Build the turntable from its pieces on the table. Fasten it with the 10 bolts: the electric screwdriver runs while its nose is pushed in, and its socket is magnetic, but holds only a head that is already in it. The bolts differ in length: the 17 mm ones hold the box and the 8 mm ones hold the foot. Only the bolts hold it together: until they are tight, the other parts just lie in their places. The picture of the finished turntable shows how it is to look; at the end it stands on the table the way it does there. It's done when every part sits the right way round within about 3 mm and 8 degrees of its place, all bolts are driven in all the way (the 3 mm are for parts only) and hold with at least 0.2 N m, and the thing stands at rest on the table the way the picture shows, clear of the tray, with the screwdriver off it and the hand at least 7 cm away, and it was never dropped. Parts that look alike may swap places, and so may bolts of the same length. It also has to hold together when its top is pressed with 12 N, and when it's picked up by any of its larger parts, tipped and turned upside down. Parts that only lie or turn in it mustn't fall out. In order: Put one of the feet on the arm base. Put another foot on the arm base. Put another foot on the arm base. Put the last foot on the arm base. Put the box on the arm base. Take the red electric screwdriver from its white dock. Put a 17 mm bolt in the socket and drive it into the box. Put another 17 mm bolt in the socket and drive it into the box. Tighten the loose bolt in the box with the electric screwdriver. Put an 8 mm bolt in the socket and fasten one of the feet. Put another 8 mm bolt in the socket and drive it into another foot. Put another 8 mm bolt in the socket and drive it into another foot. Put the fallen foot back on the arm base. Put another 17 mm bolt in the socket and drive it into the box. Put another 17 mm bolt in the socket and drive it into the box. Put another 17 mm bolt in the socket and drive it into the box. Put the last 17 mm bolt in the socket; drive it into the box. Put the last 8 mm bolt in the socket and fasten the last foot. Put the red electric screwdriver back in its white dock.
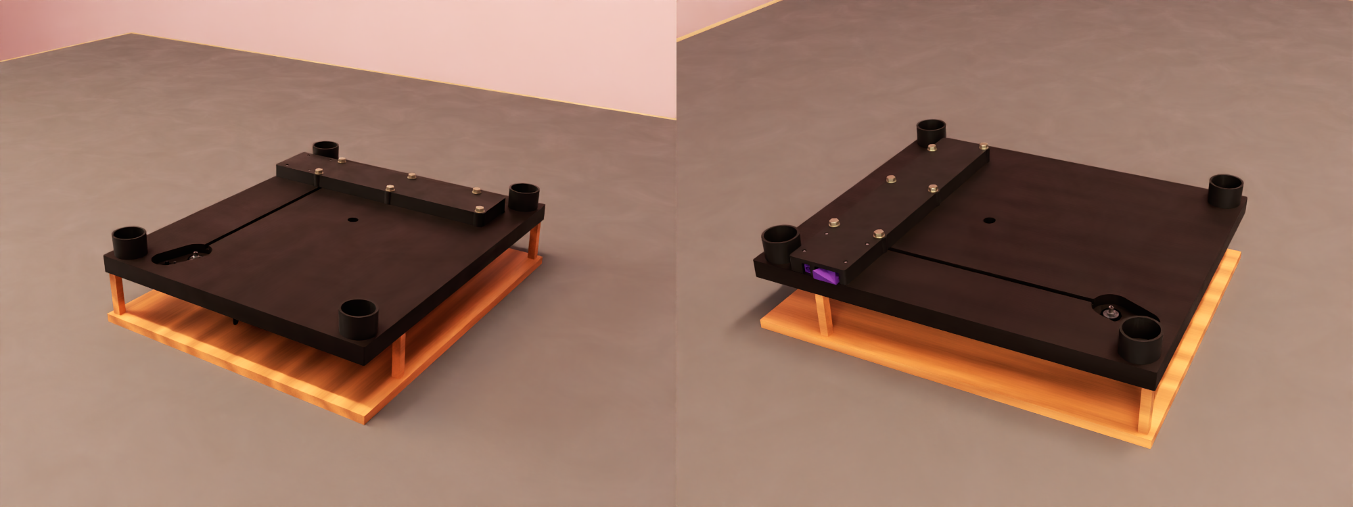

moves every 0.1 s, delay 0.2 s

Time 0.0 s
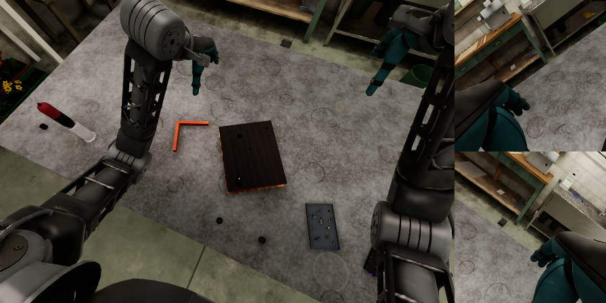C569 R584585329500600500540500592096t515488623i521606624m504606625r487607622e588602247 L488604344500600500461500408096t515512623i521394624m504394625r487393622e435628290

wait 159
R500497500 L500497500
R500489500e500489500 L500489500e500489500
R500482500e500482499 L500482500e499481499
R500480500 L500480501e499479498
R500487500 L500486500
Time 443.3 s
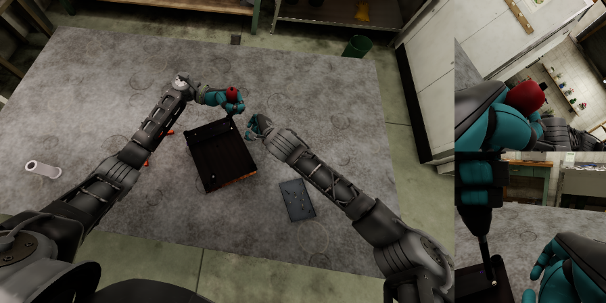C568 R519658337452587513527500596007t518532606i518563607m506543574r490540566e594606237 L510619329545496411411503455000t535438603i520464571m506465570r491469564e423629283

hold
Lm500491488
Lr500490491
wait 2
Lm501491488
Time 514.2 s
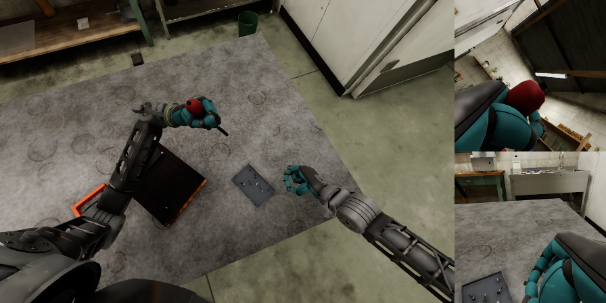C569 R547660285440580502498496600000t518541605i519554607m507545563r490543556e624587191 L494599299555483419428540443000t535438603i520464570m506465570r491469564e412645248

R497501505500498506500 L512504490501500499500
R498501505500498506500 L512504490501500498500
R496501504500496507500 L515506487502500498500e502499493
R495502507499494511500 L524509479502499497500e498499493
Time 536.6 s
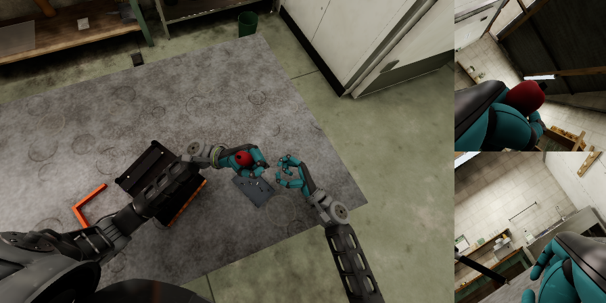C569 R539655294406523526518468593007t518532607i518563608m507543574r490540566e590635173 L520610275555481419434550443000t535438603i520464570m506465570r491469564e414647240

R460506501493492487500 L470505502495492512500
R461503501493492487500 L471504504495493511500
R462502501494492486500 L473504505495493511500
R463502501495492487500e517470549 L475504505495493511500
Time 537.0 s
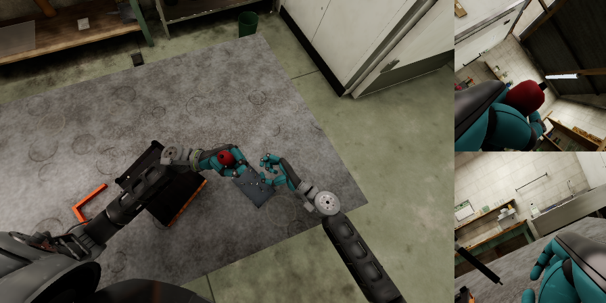C569 R524659295410542510501477597007t518532607i518563608m507543574r490540566e601627185 L509613276567485427434535433000t535438603i520464570m506465570r491469564e398642234

R463501499496492488500e506478544 L476503504495493510500e467478490
R461499497496492488500 L477502504495493509500r500490491
R459498497496493487500 L476504504494493509500
R458498497497494486500 L475507504494493510500
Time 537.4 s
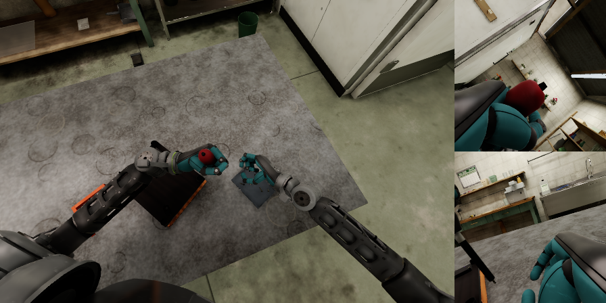C569 R509661294419559497486486598007t518532607i518563608m507543574r490540566e607616205 L498615279576491436438519424000t535438603i520464570m506465570r491469564e383634228

R466502497498497484500 L480513502496495508500
R478505497499499483500 L488518501498497505500
R489505497500501482500 L496517501
R495501498500501483500 L500513501
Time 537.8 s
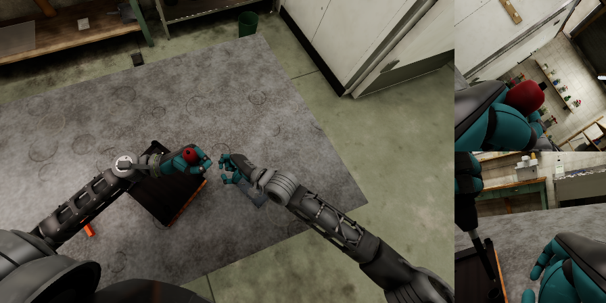C569 R492661292434574487475494597007t518532607i518563608m507543574r490540566e599621215 L489618281583496444444504417000t535438603i520464570m506465570r491468564e374625222

R497499499500501490500 L500507501m499491489
R499499501500500496500
R500501500 L500500500
R500500500
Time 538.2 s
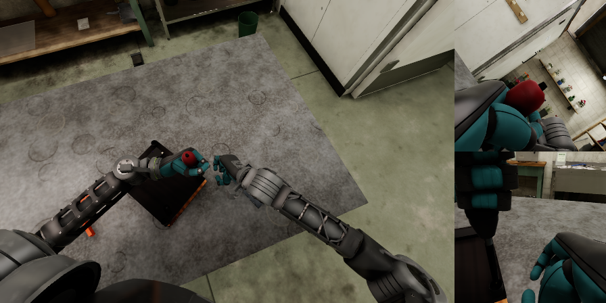C569 R490662292451586488476500597007t518532607i518563608m507543574r490540566e593623220 L488624281583496445445503417000t535438603i520464570m505465570r491468564e375625220

L500500500500500501500
Lm500492488r499490490
L500499500
hold
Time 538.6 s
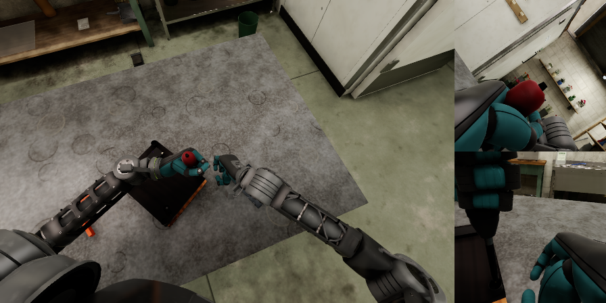C569 R490662291452587488476500597007t518532607i518563608m507543574r490540566e593623220 L488624281583496445445503417000t535438603i520464570m505465570r491468564e375625220

Lm501491489
Lr499490491
hold
hold
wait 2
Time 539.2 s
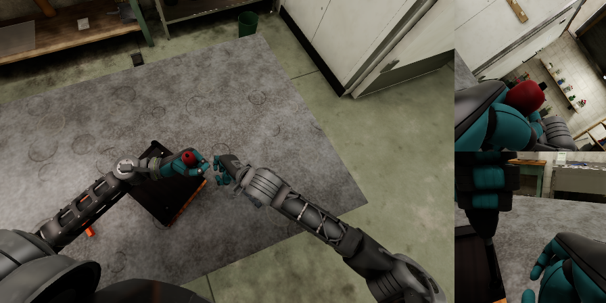C569 R490662291452587488476500597007t518532607i518563608m507543574r490540566e593623220 L488624281583496445445502417000t535438603i520464570m506465570r491469564e375625220

hold
hold
hold
hold
hold
Lm500492488
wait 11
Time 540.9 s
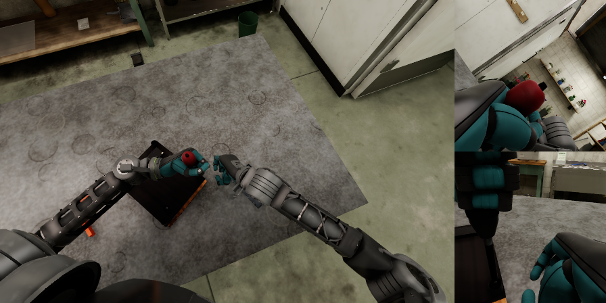C569 R490662291452587488476500597007t518532607i518563608m507543574r490540566e593623220 L488624281583496445445502417000t535438603i519464570m506465570r491469564e375625220

hold
Li501490486
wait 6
Li502490486
Lm499491489
hold
Lm500491489
hold
hold
hold
hold
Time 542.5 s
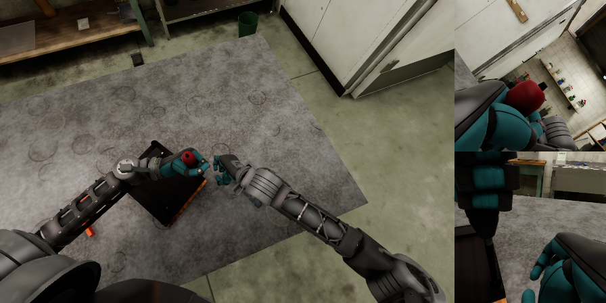C569 R490662291452587488476500597007t518532607i518563608m507543574r490540566e593623220 L488624281583496445445502417000t535438603i520464570m505465570r491469564e375625220

L500500500
L500501500
L500502500
L500503500
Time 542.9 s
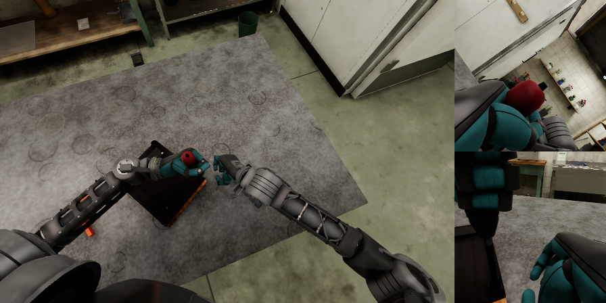C569 R490662291452587488476500597007t518532607i518563608m507543574r490540566e593623220 L488624281583496445445503417000t535438603i520464570m505465570r491469564e375625220

L500504500
L500503500
L500503500e499499501
R500500500 L500503500
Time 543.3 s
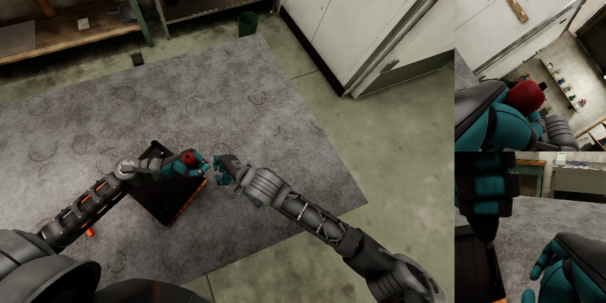C569 R490662291452587488476500597007t518532607i518563608m507543574r490540566e593623220 L488626281583496445445503417000t535438603i520464570m505465570r491469564e375626220

L500504500
L500504500
L500504501
hold
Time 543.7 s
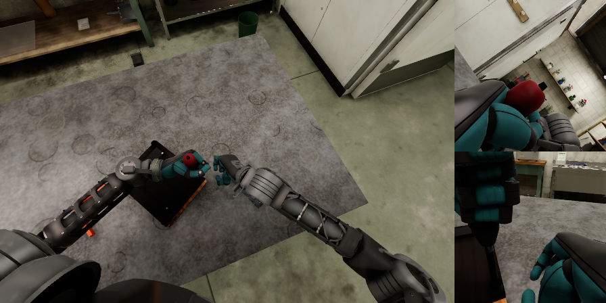C569 R490662291452587488476500597007t518532607i518563608m507543574r490540566e593623220 L488628281583496445445503417000t535438603i520464570m505465570r491469564e375626219

hold
L499500500
L499501500r500489491
L500502500
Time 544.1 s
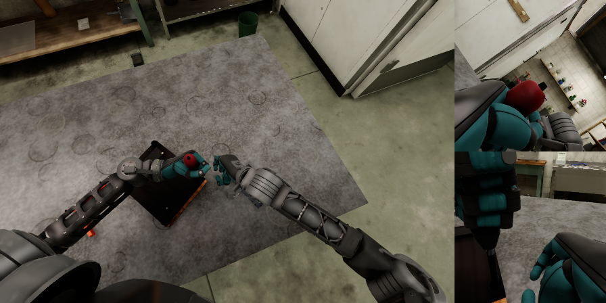C569 R490662291452587488476500597007t518532607i518563608m507543574r490540566e593623220 L488629281583496445445503417000t535438603i520464570m505465570r491469564e376626219

L501502500m501492488
hold
L500501500
Lr499490491
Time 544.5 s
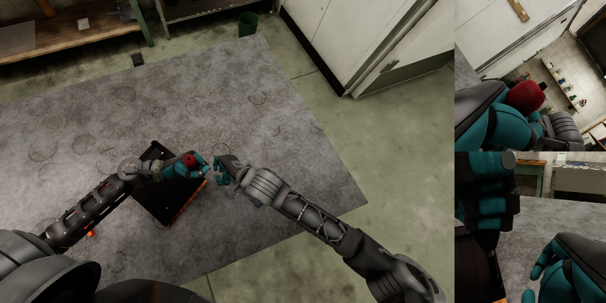C569 R490662291452587488476500597007t518532607i518563608m507543574r490540566e593623220 L488630281583496445445502417000t535438603i520464570m505465570r491468564e376627219

L500501500
L500499500
hold
hold
hold
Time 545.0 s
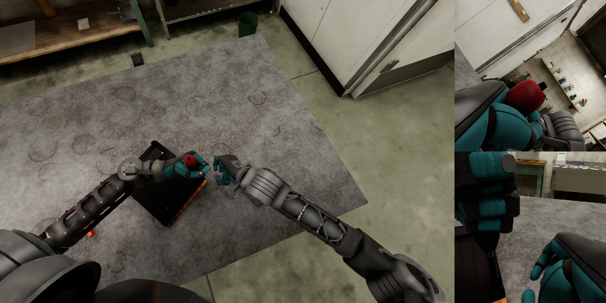C569 R490663291452587488476500597007t518532607i518563608m507543574r490540566e593623220 L488630281583497445445502417000t535438603i520464570m506465570r491468564e376626219

Lm500491488
Lr499490491
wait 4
L500501501
Lm499491489
L501501501
L502501500
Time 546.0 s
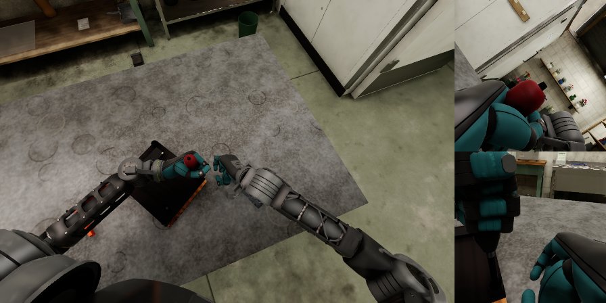C569 R490662291452587488476500597007t518532607i518563608m507543574r490540566e593623220 L488630281583496445445502417000t535438603i520464570m506465570r491468564e376627219

L502501499
L501501498
L499501498m500492488
L497501499
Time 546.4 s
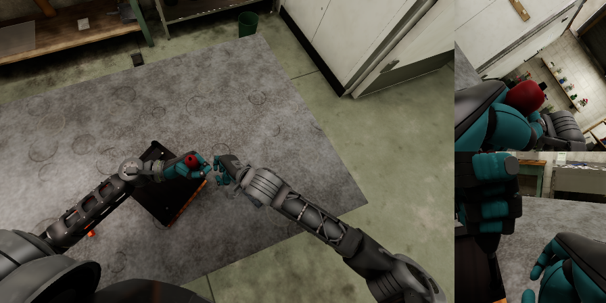C569 R490663291452587488476500597007t518532607i518563608m507543574r490540566e593623220 L488630281583497445445502417000t535438603i520464570m505465570r491468564e376627219

L498501500i501490486
L499501502
L500500502
L501500502
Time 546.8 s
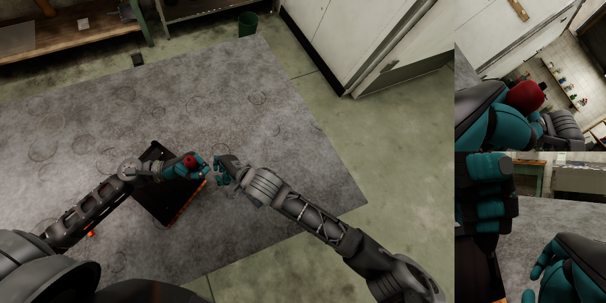C569 R490663291452587488476500597007t518532607i518563608m507543574r490540566e593623220 L488630280583497445445503417000t535438603i520464570m505465570r491468564e376626219

L502500501
L502500500m501492488
L500500499
L499500498
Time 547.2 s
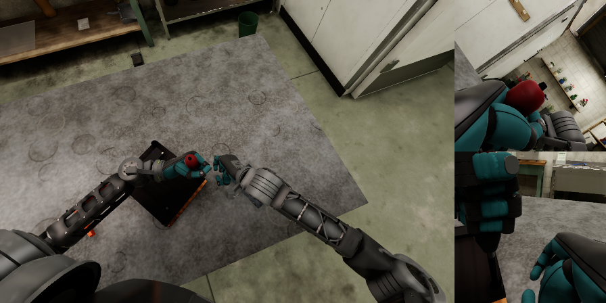C569 R490663291452587488476500597007t518532607i518563608m507543574r490540566e593623220 L488630281583497445445502417000t535438603i519464570m505465570r491468564e376627219

L499500499
Li502490486
L499501501
L499501502499500499500
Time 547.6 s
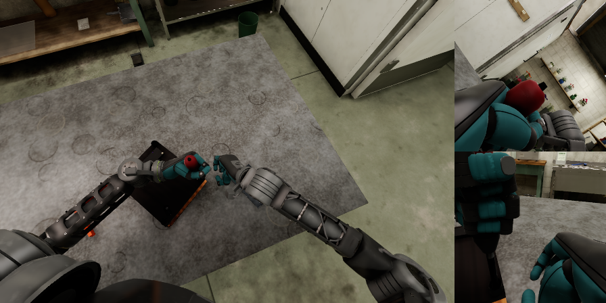C569 R490662291452587488476500597007t518532607i518563608m507543574r490540566e593623220 L488630280583497445445503417000t535438603i520464570m506465570r491468564e376626219

L499502502r498490491
L500503501499500499500
L500503500m500491489
L499503500500500499500
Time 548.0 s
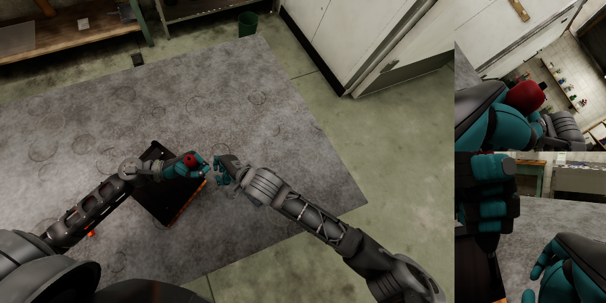C569 R490662291452587488476500597007t518532607i518563608m507543574r490540566e593623220 L488630281583496445445502417000t535438603i520464570m506465570r491469564e377627219

L499503500
Lr499490491
hold
Lm499492488
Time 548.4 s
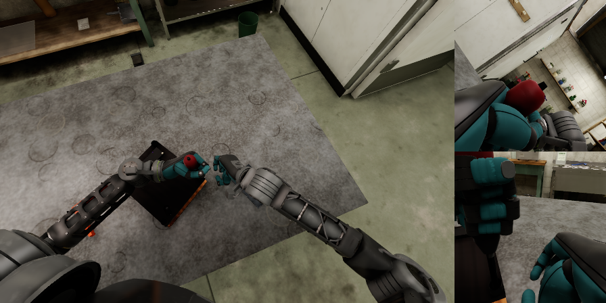C569 R490663291452587488476500597007t518532607i518563608m507543574r490540566e593623220 L488631281583496445445502417000t535438603i520464570m506465570r490469564e377627218

L500502500
hold
L500502500
Lr500490490
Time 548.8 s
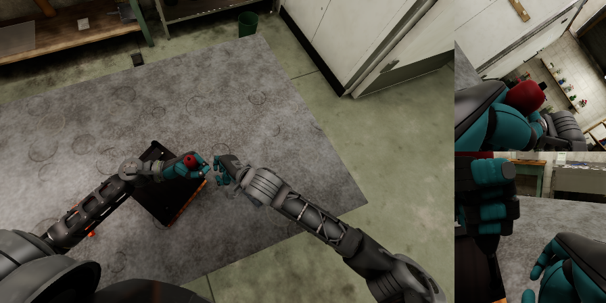C569 R490663291452587488476500597007t518532607i518563608m507543574r490540566e593623220 L488631281583496445445502417000t535438603i520464570m505465570r491469564e377627218

hold
L500502500
L500503500499500498500i501490486
Lm500491488
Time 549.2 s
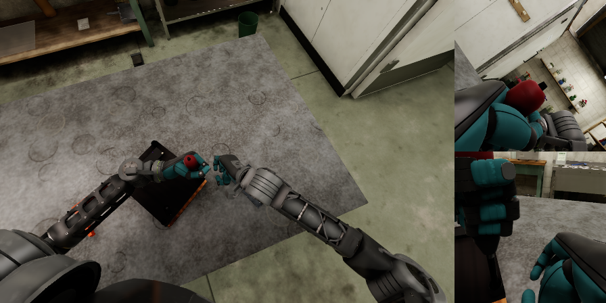C569 R490662291452587488476500597007t518532607i518563608m507543574r490540566e593623220 L488631281583496445445502417000t535438603i520464570m505465570r491469564e377627218

hold
L500502499
Lr499490491
L500502499
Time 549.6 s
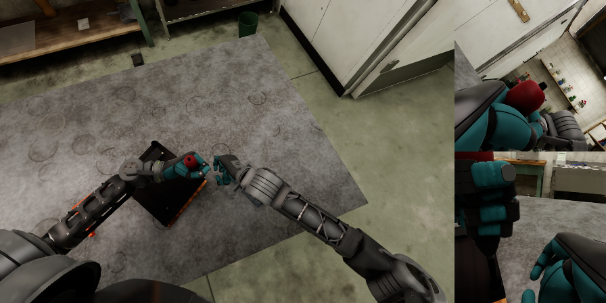C569 R490662291452587488476500597007t518532607i518563608m507543574r490540566e593623220 L488631281583495445445503416000t535438603i520464570m505465570r491469564e377627218

L501502499499500499500
hold
L501502500m501491489
hold
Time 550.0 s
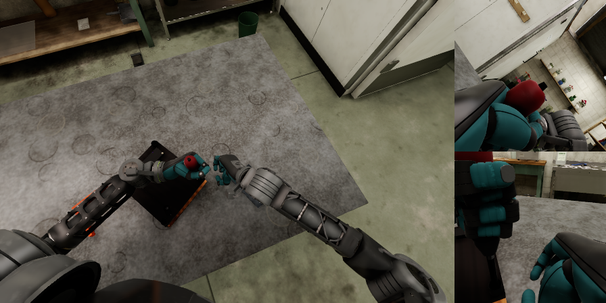C569 R490662291452587488476500597007t518532607i518563608m507543574r490540566e593623220 L488631281583496445445503416000t535438603i520464570m505465570r491469564e377627218

L500502500
hold
L500503500
hold
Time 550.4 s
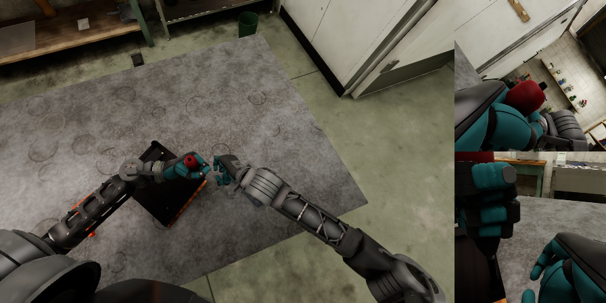C569 R490662291452587488476500597007t518532607i518563608m507543574r490540566e593623220 L488631281583496445445503416000t535438603i520464570m506465570r491469564e377627218

Lm500492488
hold
hold
L500502499
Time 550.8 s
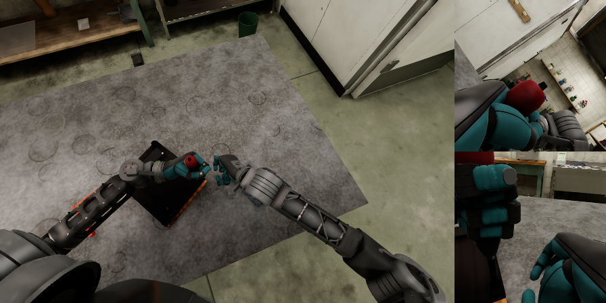C569 R490662291452587488476500597007t518532607i518563608m507543574r490540566e593623220 L488632281584496445446503416000t535438603i520464571m506465570r491468564e377627218

Li502490485
Lm499492488
hold
hold
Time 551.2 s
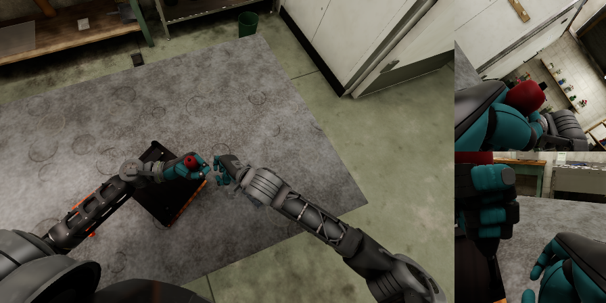C569 R490662291452587488476500597007t518532607i518563608m507543574r490540566e593623220 L488632281583496445445503416000t535438603i520464570m506465570r491469564e377627218

hold
L500503500r498490491
hold
hold
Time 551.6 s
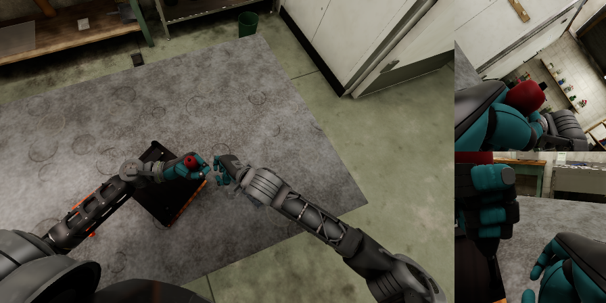C569 R490662291452587488476500597007t518532607i518563608m507543574r490540566e593623220 L488632281583496445445503416000t535438603i520464570m505465570r491469564e377627218

hold
L500503500r499490491
Lm500492488
L500504500
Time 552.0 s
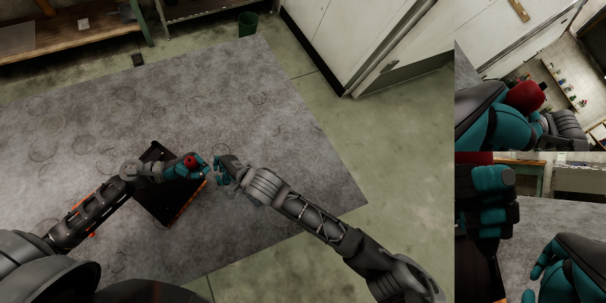C569 R490662291452587488476500597007t518532607i518563608m507543574r490540566e593623220 L488632281583496445445503416000t535438603i520464570m505465570r490469564e377627218

hold
hold
Li501490485r499490491
hold
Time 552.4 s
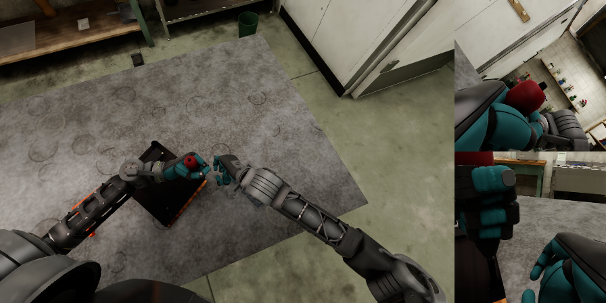C569 R490662291452587488476500597007t518532607i518563608m507543574r490540566e593623220 L488632281583496445445503416000t535438603i520464570m505465570r491469564e377627218

L500504501m500491488
hold
hold
L500500500500500500500
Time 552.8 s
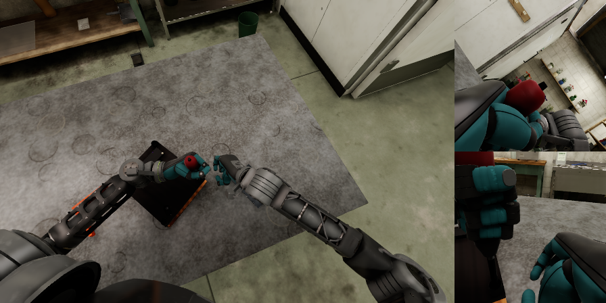C569 R490663291452587488476500597007t518532607i518563608m507543574r490540566e593623220 L488632281583496445445503416000t535438603i520464570m505465570r491469564e377627218

hold
Lr500490491
hold
hold
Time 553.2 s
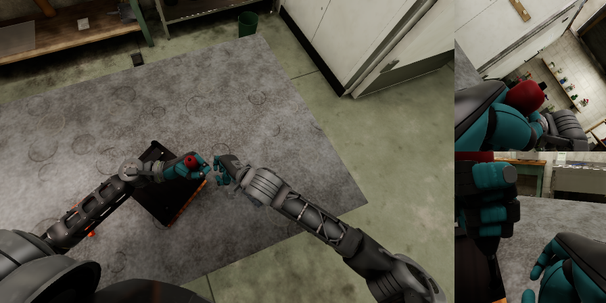C569 R490662291452587488476500597007t518532607i518563608m507543574r490540566e593623220 L488631281584497445445502416000t535438603i520464570m505465570r491468564e377627218

hold
hold
hold
Lm501492488r499490490
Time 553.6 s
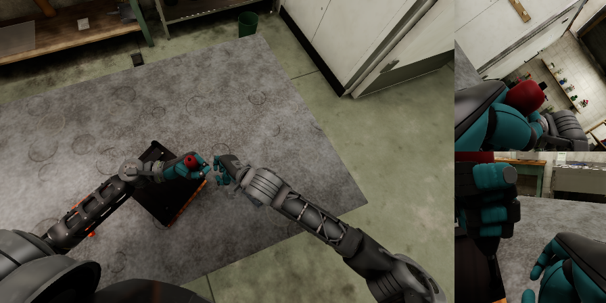C569 R490662291452587488476500597007t518532607i518563608m507543574r490540566e593623220 L488631281584497445445502416000t535438603i520464570m505465570r491468564e377627218

L500501500499500498500
L500500500499499498500
L500498500500497500500i502490485
L500494500501497501500
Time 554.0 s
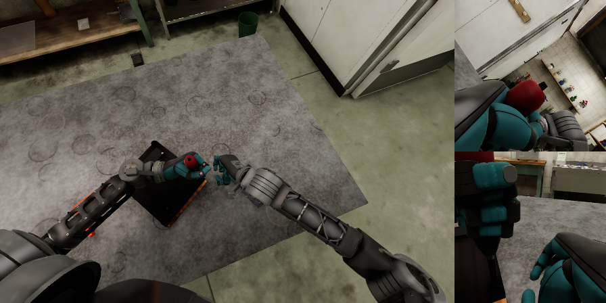C569 R490662291452587488476500597007t518532607i518563608m507543574r490540566e593623220 L488631281584496446446502416000t535438603i520464570m506465570r491469564e377627218

L500490500500497500500m500492488
L500490501
hold
L500499500
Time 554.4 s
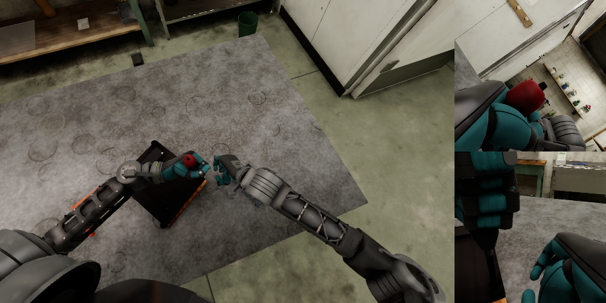C569 R490662291452587488476500597007t518532607i518563608m507543574r490540566e593623220 L488628281586496449449503414000t535438603i520464570m506465570r491469564e377626216

hold
hold
L500500500501500501500
Lm500491488
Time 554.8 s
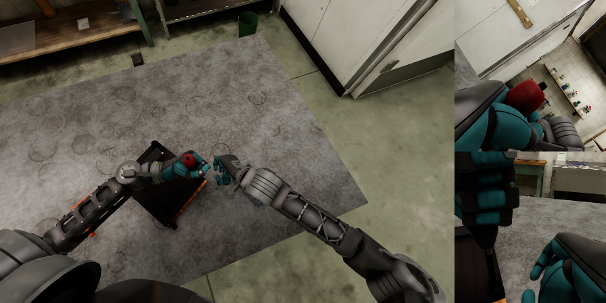C569 R490662291452587488476500597007t518532607i518563608m507543574r490540566e593623220 L488628281586496449449502414000t535438603i520464570m506465570r491469564e377626216

hold
hold
Lr499490491
hold
hold
Lm499491488
hold
hold
hold
hold
hold
Li501490485m500491489
hold
hold
hold
Lm501492488
hold
Li502490485
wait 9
Lm500491488
hold
hold
hold
hold
hold
R501499501 L500498500
R503494502 L500493500
R507488502 L500484501
